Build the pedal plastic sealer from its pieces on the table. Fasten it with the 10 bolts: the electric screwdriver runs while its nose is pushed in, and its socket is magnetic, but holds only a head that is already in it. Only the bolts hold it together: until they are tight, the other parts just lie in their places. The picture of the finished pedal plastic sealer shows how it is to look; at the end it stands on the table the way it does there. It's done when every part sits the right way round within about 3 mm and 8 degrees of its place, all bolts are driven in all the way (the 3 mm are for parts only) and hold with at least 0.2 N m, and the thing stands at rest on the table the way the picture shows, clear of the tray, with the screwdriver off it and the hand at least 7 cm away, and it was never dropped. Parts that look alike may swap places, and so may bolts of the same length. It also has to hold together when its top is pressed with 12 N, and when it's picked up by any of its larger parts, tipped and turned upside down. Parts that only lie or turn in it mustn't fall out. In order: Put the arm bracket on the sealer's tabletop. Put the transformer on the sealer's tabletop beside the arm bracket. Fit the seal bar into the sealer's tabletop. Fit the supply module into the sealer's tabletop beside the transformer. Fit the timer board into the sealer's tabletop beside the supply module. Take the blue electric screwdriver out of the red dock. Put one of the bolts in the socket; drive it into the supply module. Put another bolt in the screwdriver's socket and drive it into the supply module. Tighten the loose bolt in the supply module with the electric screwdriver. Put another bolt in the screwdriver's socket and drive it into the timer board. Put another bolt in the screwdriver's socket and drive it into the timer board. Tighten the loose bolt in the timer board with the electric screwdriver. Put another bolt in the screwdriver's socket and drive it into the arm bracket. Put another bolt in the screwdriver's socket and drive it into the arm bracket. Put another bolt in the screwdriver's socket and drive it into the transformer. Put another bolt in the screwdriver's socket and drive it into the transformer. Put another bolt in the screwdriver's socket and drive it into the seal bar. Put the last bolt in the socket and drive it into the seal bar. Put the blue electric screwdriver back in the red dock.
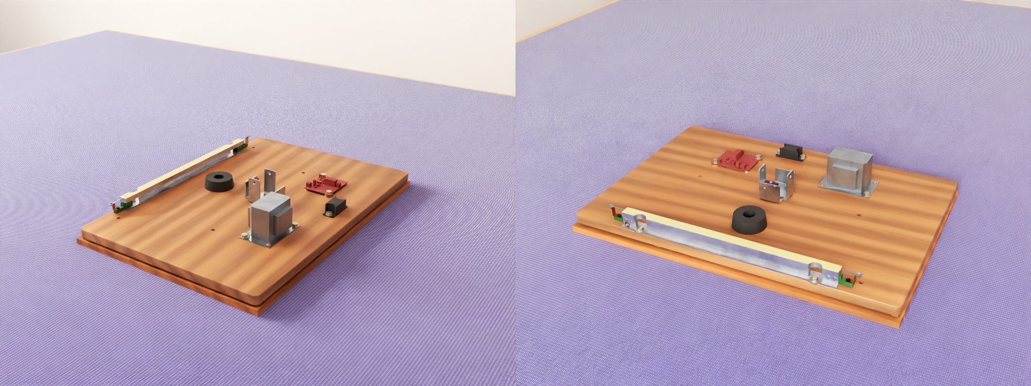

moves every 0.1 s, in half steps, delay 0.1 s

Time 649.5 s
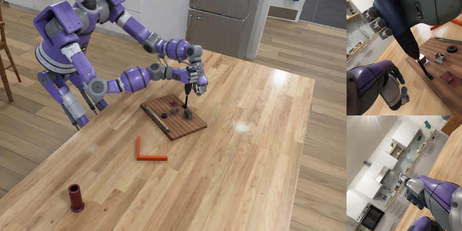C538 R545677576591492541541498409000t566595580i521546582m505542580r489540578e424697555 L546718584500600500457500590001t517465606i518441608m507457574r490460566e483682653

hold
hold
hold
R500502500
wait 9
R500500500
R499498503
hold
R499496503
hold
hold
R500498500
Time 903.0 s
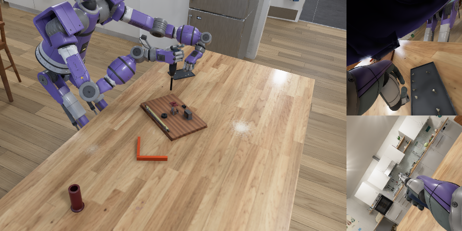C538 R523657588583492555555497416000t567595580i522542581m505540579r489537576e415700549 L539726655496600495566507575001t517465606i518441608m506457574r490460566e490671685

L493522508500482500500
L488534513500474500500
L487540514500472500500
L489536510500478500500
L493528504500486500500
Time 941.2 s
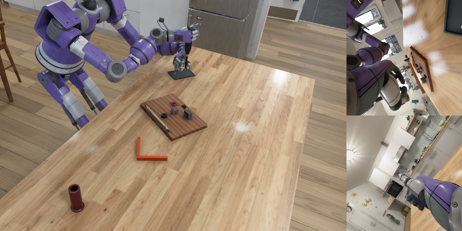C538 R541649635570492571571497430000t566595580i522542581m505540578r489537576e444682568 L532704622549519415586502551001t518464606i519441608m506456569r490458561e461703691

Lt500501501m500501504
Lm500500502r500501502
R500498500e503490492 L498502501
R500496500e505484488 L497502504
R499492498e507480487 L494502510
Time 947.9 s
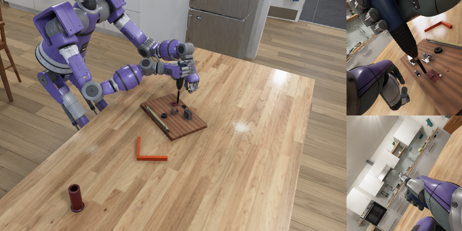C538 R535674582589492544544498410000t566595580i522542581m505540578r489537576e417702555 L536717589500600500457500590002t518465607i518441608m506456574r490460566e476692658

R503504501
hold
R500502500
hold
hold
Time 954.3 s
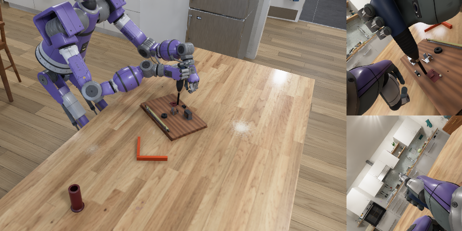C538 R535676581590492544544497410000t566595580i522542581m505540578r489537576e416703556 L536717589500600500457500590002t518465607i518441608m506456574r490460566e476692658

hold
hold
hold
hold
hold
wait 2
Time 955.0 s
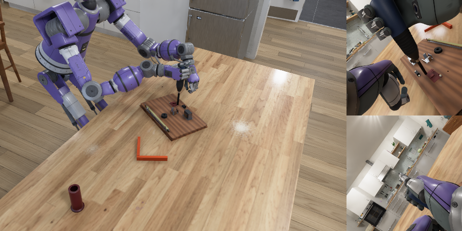C538 R535676581590492544544497410000t566595580i522542581m505540578r489537576e416703556 L536717589500600500457500590002t518465607i518441608m506456574r490460566e476692658

hold
hold
hold
hold
hold
hold
R500500500
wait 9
R500502500
R501504502
R501506502
hold
R503506501
hold
R500506500
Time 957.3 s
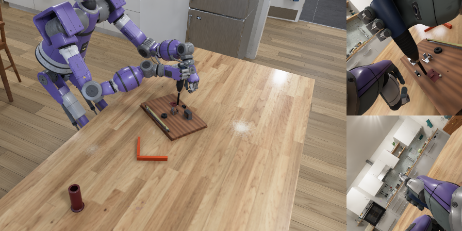C538 R535677582590493544544497410000t566595580i522542581m505540578r489537576e416703556 L536717589500600500457500590002t518465607i518441608m506456574r490460566e476692658

hold
hold
hold
hold
hold
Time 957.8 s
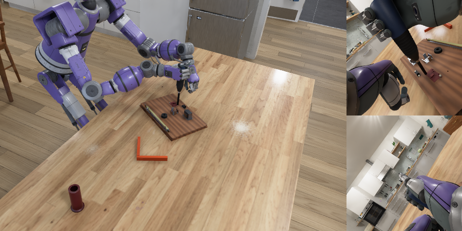C538 R535677582590493544544497410000t566595580i522542581m505540578r489537576e416703556 L536717589500600500457500590002t518465607i518441608m506456574r490460566e476692658

hold
hold
hold
hold
hold
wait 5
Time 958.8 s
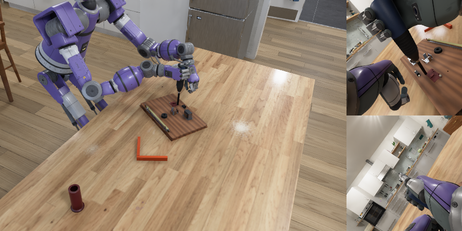C538 R535677582590493544544497410000t566595580i522542581m505540578r489537576e416703556 L536717589500600500457500590002t518465607i518441608m506456574r490460566e476692658

hold
hold
hold
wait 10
R499506498
R501508497
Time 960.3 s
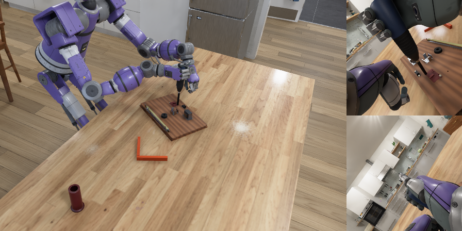C538 R535677582590493544544497410000t566595580i522542581m505540578r489537576e416703556 L536717589500600500457500590002t518465607i518441608m506456574r490460566e476692658

hold
hold
hold
hold
hold
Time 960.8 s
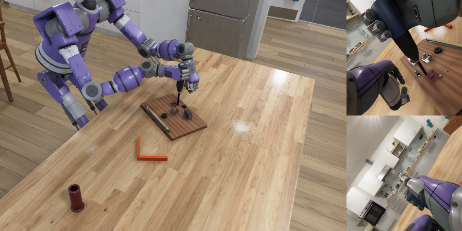C538 R535677582590493544544497410000t566595580i522542581m505540578r489537576e416703556 L536717589500600500457500590002t518465607i518441608m506456574r490460566e476692658

hold
hold
hold
hold
hold
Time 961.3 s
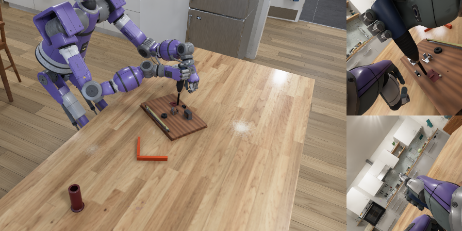C538 R535677582590493544544497410000t566595580i522542581m505540578r489537576e416703556 L536717589500600500457500590002t518465607i518441608m506456574r490460566e476692658

hold
hold
hold
hold
hold
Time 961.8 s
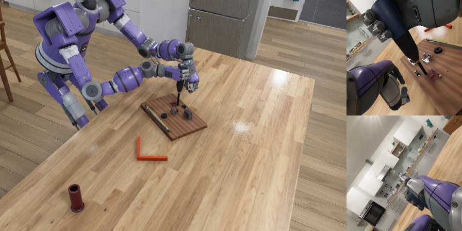C538 R535677582590493544544497410000t566595580i522542581m505540578r489537576e416703556 L536717589500600500457500590002t518465607i518441608m506456574r490460566e476692658

hold
R500506500
R500508500
hold
R502508499
R501508497
R499508498
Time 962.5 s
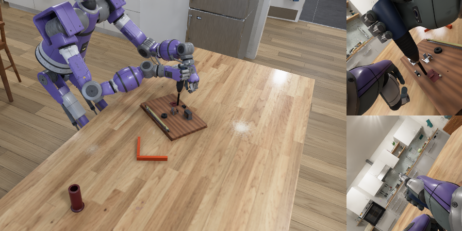C538 R536678582590493544544497410000t566595580i522542581m505540578r489537576e416703557 L536717589500600500457500590002t518465607i518441608m506456574r490460566e476692658

hold
R499508498
hold
hold
hold
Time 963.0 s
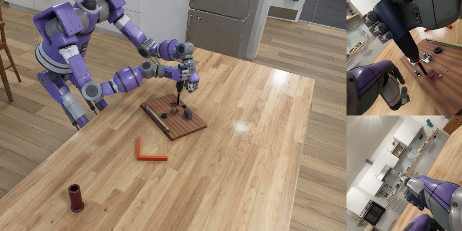C538 R535678582590493544544497410000t566595580i522542581m505540579r489537576e416704557 L536717589500600500457500590002t518465607i518441608m506456574r490460566e476692658

hold
hold
Ri500501494m501501494r500500496
hold
hold
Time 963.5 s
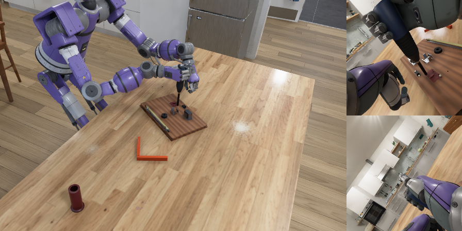C538 R535678581589493544544497410000t566595580i522542580m505539578r489537576e416704557 L536717589500600500457500590002t518465607i518441608m506456574r490460566e476692658

R500506500502500499500m500501494
hold
hold
hold
hold
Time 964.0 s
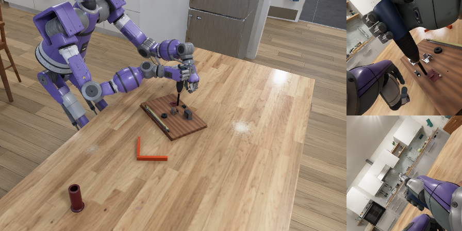C538 R535678582589493544544497410000t566595580i522542580m505539578r489536576e416704557 L536717589500600500457500590002t518465607i518441608m506456574r490460566e476692658

hold
hold
hold
hold
hold
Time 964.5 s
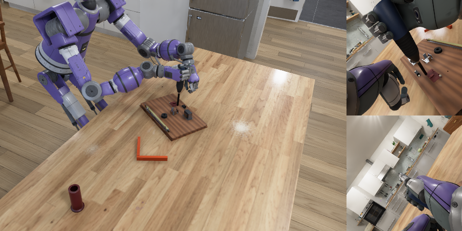C538 R535678582589493544544497410000t566595580i522541580m505539578r489536576e416704557 L536717589500600500457500590002t518465607i518441608m506456574r490460566e476692658

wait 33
L496500502e503498510
R500504500 L487500505
R500502500 L476502510e493512526
R499498498 L464502514
R499492498 L461502516
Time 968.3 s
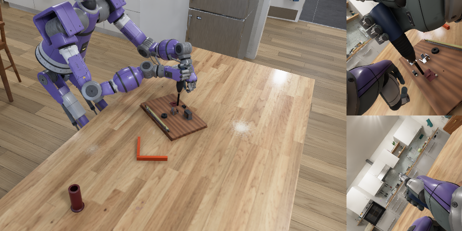C538 R535678582589493544544497410000t566595580i522541580m505539578r489536576e416703556 L531717591500600500457500590002t518465607i518441608m506456574r490460566e475694663

R500484500 L463500512
R500472500 L473502509
R497456504 L485500506
R491456505e511486483
R480454508498498501500
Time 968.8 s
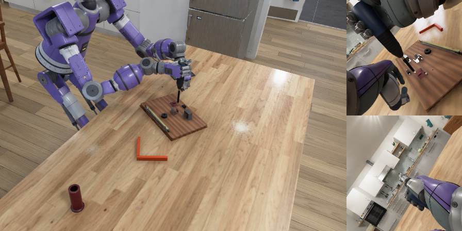C538 R535670582589492544544497410000t566595580i522541580m505539578r489536576e418702555 L525718593500600500457500590002t518465607i518441608m506456574r490460566e472697666

R467462510
R457474513498498501500e484500481
R458494515501496502500
R466514513
R479528511
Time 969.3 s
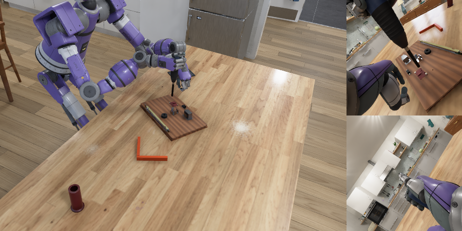C538 R525666585588492546546498411000t566595580i522541580m505539578r489536576e413703552 L525718593500600500457500590002t518465607i518441608m506456574r490460566e472697666

R491534505
R498532501
R500522500
R498514501498500501500
hold
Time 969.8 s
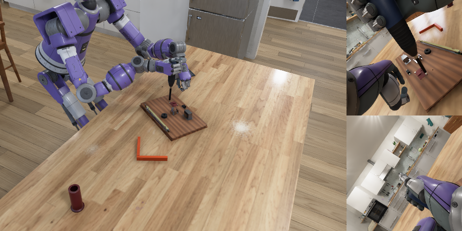C538 R524673586588492546546497411000t566595580i522541580m505539578r489536576e409706554 L525718593500600500457500590002t518465607i518441608m506456574r490460566e472697666

R500502500
hold
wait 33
R500500500
R499506498
R499508498
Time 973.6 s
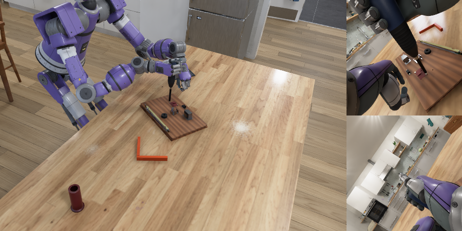C538 R524674586588492546546497411000t566595580i522541580m505539578r489536576e409706555 L525718593500600500457500590002t518465607i518441608m506456574r490460566e472697666

R500508500
R502504499
R500502500
R500500500
hold
hold
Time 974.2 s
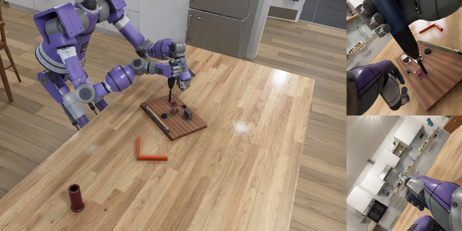C538 R524676585588492546546497411000t566595580i522541580m505539578r489536576e408707555 L525718593500600500457500590002t518465607i518441608m506456574r490460566e472697666

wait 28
R502500499
Re497506513
R502500499
R501500502e496508518
R501500502
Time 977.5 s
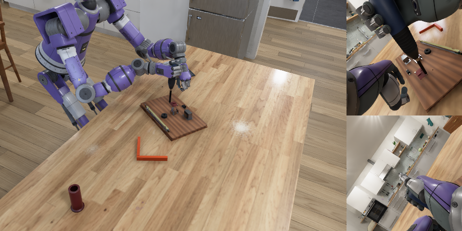C538 R525676585588492546546497411000t566595580i522541580m505539578r489536576e408708558 L525718593500600500457500590002t518465607i518441608m506456574r490460566e472697666

R499500503
R496500502
R496500500
R496500497
R500500496
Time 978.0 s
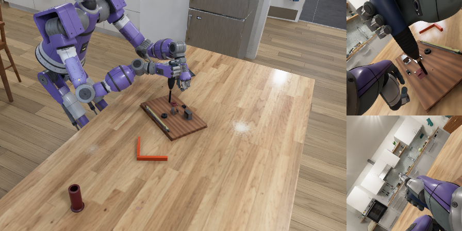C538 R524676585588492546546497411000t566595580i522541580m505539578r489536576e407709559 L525718593500600500457500590002t518465607i518441608m506456574r490460566e472697666

hold
R504500498
hold
R503500501
R502500504
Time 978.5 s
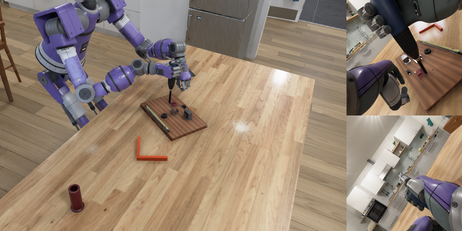C538 R524676585588492546546497411000t566595580i522541580m505539578r489536576e407708559 L525718593500600500457500590002t518465607i518441608m506456574r490460566e472697666

R501500506
R498500505
R496500502
R496498500
R496498497
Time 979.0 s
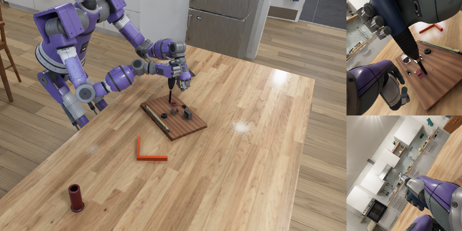C538 R524676586588492546546497411000t566595580i522541580m505539578r489536576e407709559 L525718593500600500457500590002t518465607i518441608m506456574r490460566e472697666

R498500496500500500500
R500500496
R503500496
hold
R504500500
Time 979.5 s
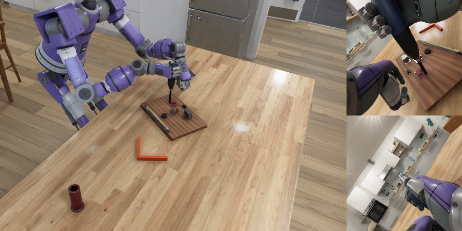C538 R524676585588492546546497411000t566595580i522541580m505539578r489536576e407709559 L525718593500600500457500590002t518465607i518441608m506456574r490460566e472697666

R504500503
R502500504
R498498505
hold
R496498502
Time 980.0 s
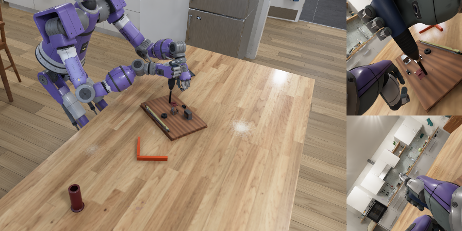C538 R524677586588492546546497411000t566595580i522541580m505539578r489536576e407709560 L525718593500600500457500590002t518465607i518441608m506456574r490460566e472697666

hold
R497498499
R498498496
R500498496
hold
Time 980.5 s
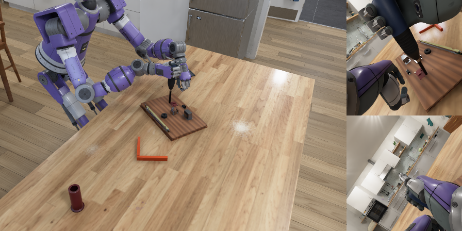C538 R524677585588492546546497411000t566595580i522541580m505539578r489536576e406709559 L525718593500600500457500590002t518465607i518441608m506456574r490460566e472697666

R503500501
R502500504
hold
hold
hold
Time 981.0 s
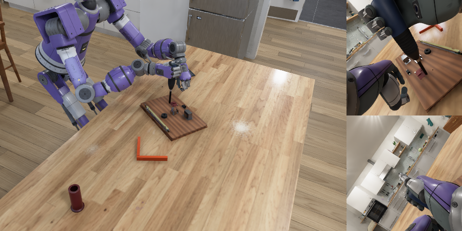C538 R524677585588492546546497411000t566595580i522541580m505539578r489536576e407709560 L525718593500600500457500590002t518465607i518441608m506456574r490460566e472697666

hold
hold
hold
hold
hold
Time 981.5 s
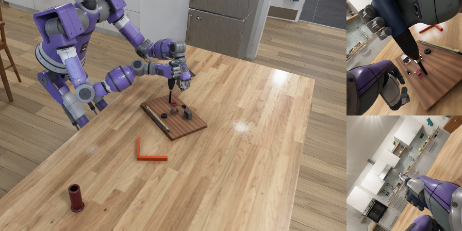C538 R524677585588492546546497411000t566595580i522541580m505539578r489536576e407709560 L525718593500600500457500590002t518465607i518441608m506456574r490460566e472697666

hold
hold
hold
hold
hold
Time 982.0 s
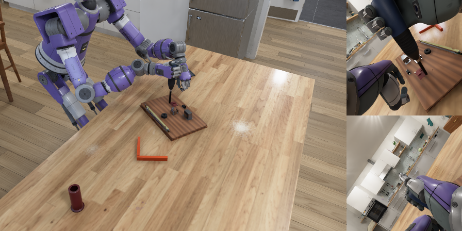C538 R524677585588492546546497411000t566595580i522541580m505539578r489536576e407709560 L525718593500600500457500590002t518465607i518441608m506456574r490460566e472697666

hold
R501500502
R501502502
hold
R500504500
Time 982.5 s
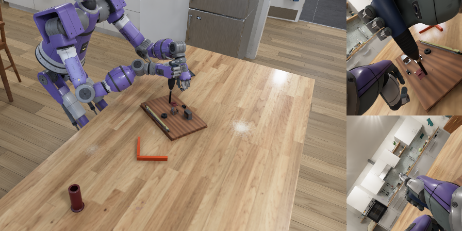C538 R524677586588492546546497411000t566595580i522541580m505539578r489536576e407709560 L525718593500600500457500590002t518465607i518441608m506456574r490460566e472697666

hold
R501506497e498500496
R502506499
R500508500
hold
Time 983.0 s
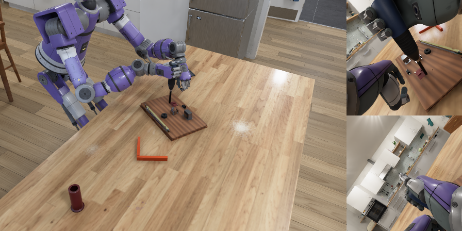C538 R525677586588493546546497411000t566595580i522541580m505539578r489536576e407709559 L525718593500600500457500590002t518465607i518441608m506456574r490460566e472697666

R499508498
R501508497
R502510499
hold
R502510499
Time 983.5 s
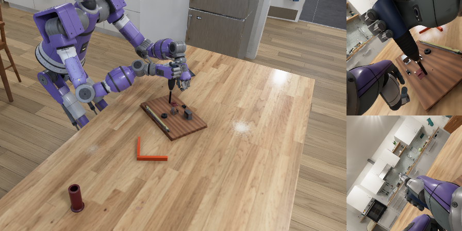C538 R525678586588493546546497411000t566595580i522541580m505539578r489536576e407709559 L525718593500600500457500590002t518465607i518441608m506456574r490460566e472697666

hold
hold
hold
hold
hold
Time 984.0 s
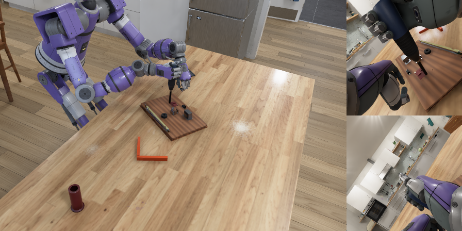C538 R525678586588493546546497411000t566595580i522541580m505539578r489536576e407709559 L525718593500600500457500590002t518465607i518441608m506456574r490460566e472697666

hold
hold
hold
Rr500500496
Ri500501494m500501494r500500496
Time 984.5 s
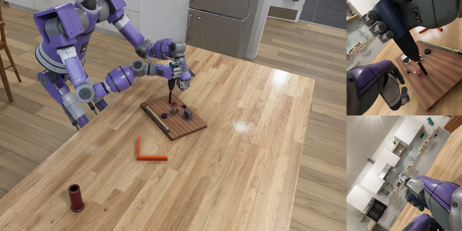C538 R525678586588493547547497412000t567595580i522541580m505538578r489536576e407709559 L525718593500600500457500590002t518465607i518441608m506456574r490460566e472697666

hold
hold
hold
hold
hold
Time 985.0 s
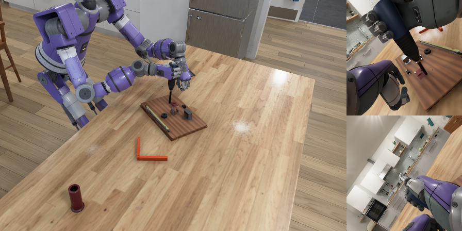C538 R525678586588493546546497411000t567595580i521541580m505538578r489535575e407709559 L525718593500600500457500590002t518465607i518441608m506456574r490460566e472697666

hold
hold
hold
hold
hold
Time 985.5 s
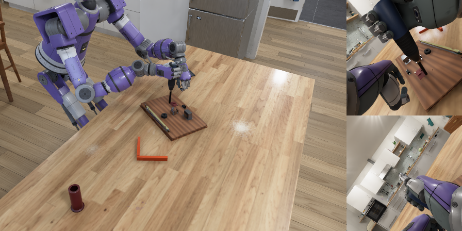C538 R525678586588493546546497411000t567595580i521541580m505538578r489535575e407709559 L525718593500600500457500590002t518465607i518441608m506456574r490460566e472697666

hold
hold
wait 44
R500506500 L500500504500502500500
R500504500 L501498511500508500500
R500500500 L502496521500518500500
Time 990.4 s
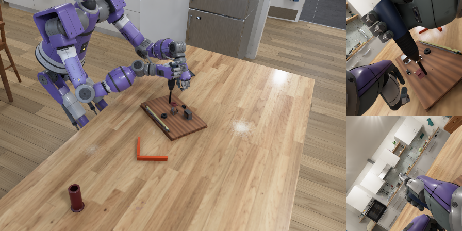C538 R525678586588493546546497411000t567595580i521541580m505538578r489535575e407709560 L525717594500600500459500591002t518465607i518441608m506456574r490460566e472697667

R500494500 L504494534500530500500
R500486500 L507490548500542500500
R501476497e509494491 L507484562500552500500
R501460497 L506482569500558500500
R500448500500498500500r500501495e523482479 L503482572501560502500
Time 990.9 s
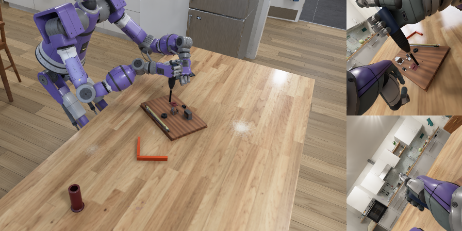C538 R525673585588492546546497411000t566595580i521541580m505538578r489535575e409708558 L527714607501600500497500600002t518465607i518441608m506456574r490460566e477692676

R499440503500496500500 L503486572501560502500
R497434504498492501500e529468460 L505494572499562503500
R496438505498486501500 L505504572499562503500
R496452505498486501500 L506512569499562503500e527460518
R496468502498490501500 L507520571499562503500e530450523
